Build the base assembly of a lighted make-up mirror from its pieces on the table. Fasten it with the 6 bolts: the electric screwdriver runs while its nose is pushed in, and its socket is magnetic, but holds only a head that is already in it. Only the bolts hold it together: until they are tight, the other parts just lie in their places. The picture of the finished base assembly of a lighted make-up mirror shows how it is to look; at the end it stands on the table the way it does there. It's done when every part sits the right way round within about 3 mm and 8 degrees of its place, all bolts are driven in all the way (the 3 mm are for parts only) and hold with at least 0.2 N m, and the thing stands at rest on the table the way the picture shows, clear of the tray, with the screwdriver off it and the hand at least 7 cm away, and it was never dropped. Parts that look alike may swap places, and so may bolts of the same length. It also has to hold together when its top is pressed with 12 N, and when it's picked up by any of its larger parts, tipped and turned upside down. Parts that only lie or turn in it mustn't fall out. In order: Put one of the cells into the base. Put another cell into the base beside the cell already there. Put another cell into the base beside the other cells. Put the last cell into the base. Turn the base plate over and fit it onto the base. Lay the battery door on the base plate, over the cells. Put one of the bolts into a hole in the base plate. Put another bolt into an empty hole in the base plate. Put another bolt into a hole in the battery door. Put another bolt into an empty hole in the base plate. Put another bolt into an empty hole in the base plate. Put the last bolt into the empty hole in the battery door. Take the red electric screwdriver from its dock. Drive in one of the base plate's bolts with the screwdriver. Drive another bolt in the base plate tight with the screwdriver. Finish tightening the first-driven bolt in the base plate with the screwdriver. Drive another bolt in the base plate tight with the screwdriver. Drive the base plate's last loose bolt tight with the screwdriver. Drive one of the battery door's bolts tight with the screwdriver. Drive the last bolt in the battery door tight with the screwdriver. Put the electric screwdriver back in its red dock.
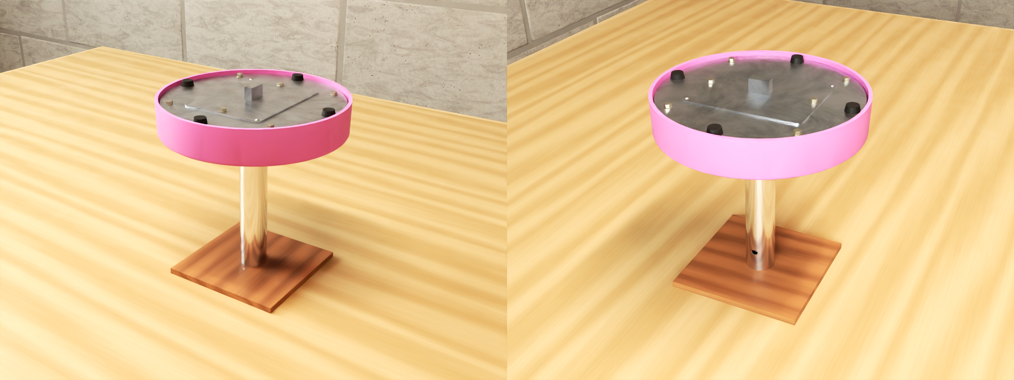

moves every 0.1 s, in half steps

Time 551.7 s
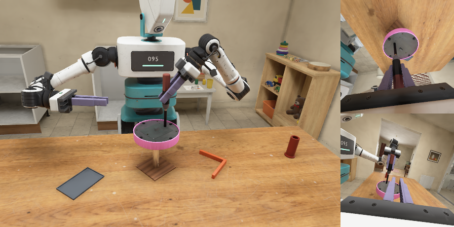C526 R446587447600500501501490400015e353601515 L493588460439578489516499401027e578588499

hold
hold
hold
hold
hold
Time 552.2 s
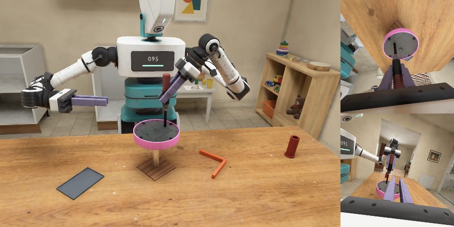C526 R446587447600500501501490400015e353601515 L493588460439578489516499401027e578588499

hold
hold
hold
hold
hold
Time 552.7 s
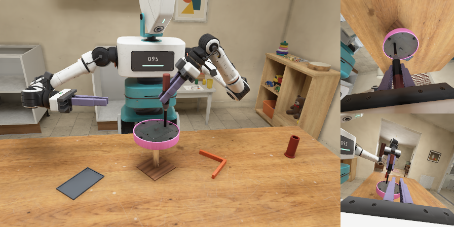C526 R446587447600500501501490400015e353601515 L493588460439578489516499401027e578588499

hold
hold
hold
hold
hold
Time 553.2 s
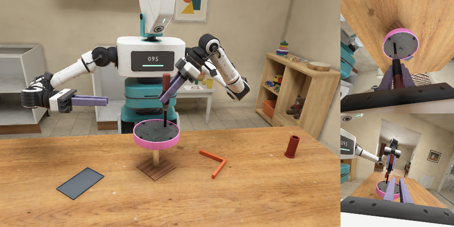C526 R446587447600500501501490400015e353601515 L493588460438578489516499401027e578588499

hold
hold
hold
hold
hold
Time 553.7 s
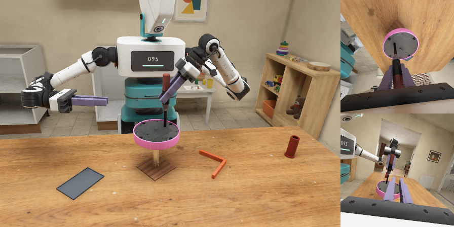C526 R446587447600500501501490400015e353601515 L493588460439578489516499401027e578588499

hold
hold
hold
L500512500
hold
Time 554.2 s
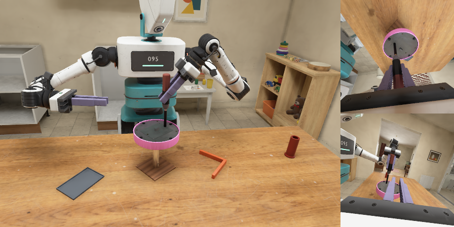C526 R446587447600500501501490400015e353601515 L493588460439578489516499401027e578588499

hold
hold
hold
hold
hold
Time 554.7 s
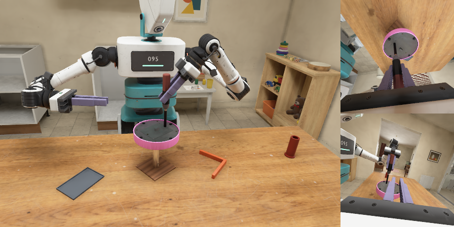C526 R446587447600500501501490400015e353601515 L494588460438578489516499401027e578588499

hold
hold
hold
hold
hold
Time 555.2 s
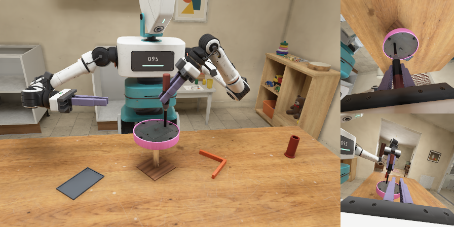C526 R446587447600500501501490400015e353601515 L493588460439578489516499401027e578588499

hold
hold
hold
hold
hold
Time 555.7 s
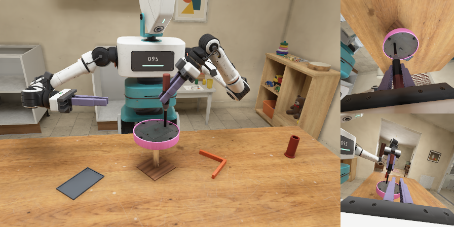C526 R446587447600500501501490400015e353601515 L494588460438578489516499401027e578588499

hold
hold
hold
hold
hold
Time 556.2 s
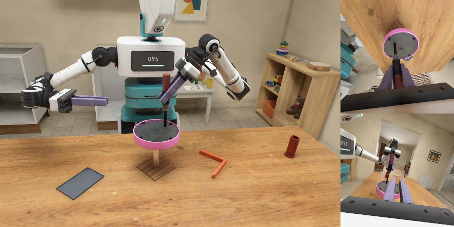C526 R446587447600500501501490400015e353601515 L493589460438578489516499401027e578589499

hold
hold
hold
hold
hold
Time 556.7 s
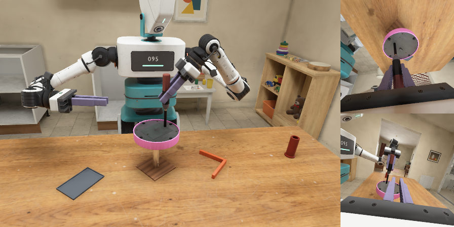C526 R446587447600500501501490400015e353601515 L493589460438578489516499401027e578589499

hold
hold
hold
hold
hold
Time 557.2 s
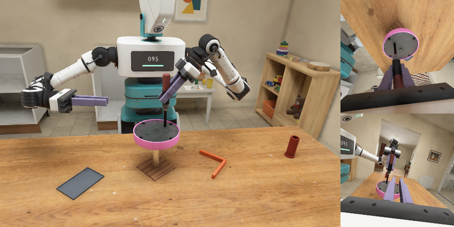C526 R446587447600500501501490400015e353601515 L493589460438578489516499401027e578589499

hold
hold
hold
hold
hold
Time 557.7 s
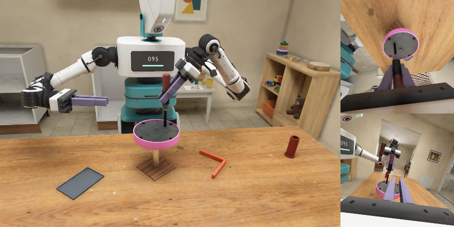C526 R446587447600500501501490400015e353601515 L493589460438578489516499401027e578589499

hold
L501512498
hold
hold
hold
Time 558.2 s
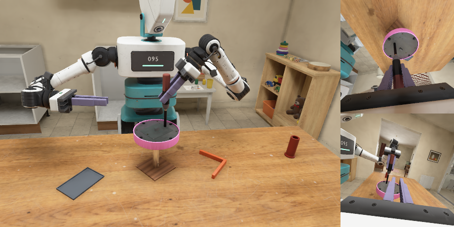C526 R446587447600500501501490400015e353601515 L493589460438578490516499401027e578589499

hold
L500508500
L500500500
L500492500
L500484500
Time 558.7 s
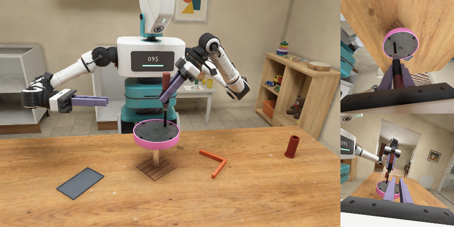C526 R446587447600500501501490400015e353602515 L493588460439578490516500401027e578588499

L504472500e501474494
L517454503501498498500e518452501
L536458505501494498500
L568476507501490498500
L591498511501488498500e563496550
